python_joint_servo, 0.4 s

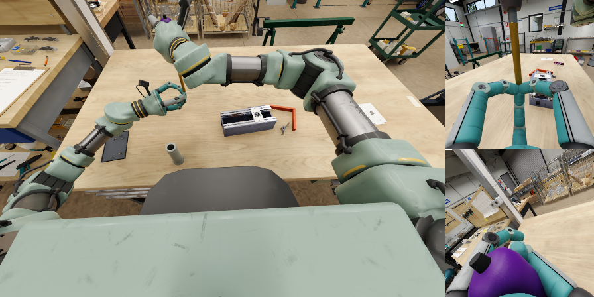R joints 84 8 -83 106 24 -80 -102, 611 157 365, 87 50 -5, 18 -40 -90, 10, tips 0 0 136, -14 -8 56, 18 -12 84. L joints 33 47 -40 101 -54 36 -150, 545 113 190, 41 -91 2, -82 -36 45, 0, tips 0 7 132, 4 -6 133, -6 -4 132. Torso joints 315. Base. Camera 92 -1 572, 49 -3 -87, -5 -100 0
right.servo_j([1.469, 0.143, -1.452, 1.843, 0.427, -1.396, -1.785])
right.gripper.move(0.010)
right.move_thumb(0.000, 0.000, 0.136)
right.move_index(-0.014, -0.008, 0.056)
right.move_middle(0.018, -0.012, 0.084)
left.servo_j([0.580, 0.814, -0.707, 1.759, -0.946, 0.633, -2.619])
left.gripper.move(0.000)
left.move_thumb(0.000, 0.007, 0.132)
left.move_index(0.004, -0.006, 0.133)
left.move_middle(-0.006, -0.004, 0.132)
torso.move(0.315)
base.move(0.000, 0.000, 0.000)

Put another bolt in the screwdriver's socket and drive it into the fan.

right.servo_j([1.461, 0.144, -1.460, 1.838, 0.403, -1.383, -1.784])
right.gripper.move(0.000)
right.move_thumb(-0.001, 0.002, 0.135)
right.move_index(0.014, 0.013, 0.020)
right.move_middle(-0.021, 0.000, 0.022)
left.servo_j([0.582, 0.815, -0.706, 1.762, -0.945, 0.631, -2.616])
left.move_thumb(0.000, 0.002, 0.129)
left.move_index(0.002, -0.003, 0.131)
left.move_middle(-0.002, -0.001, 0.129)
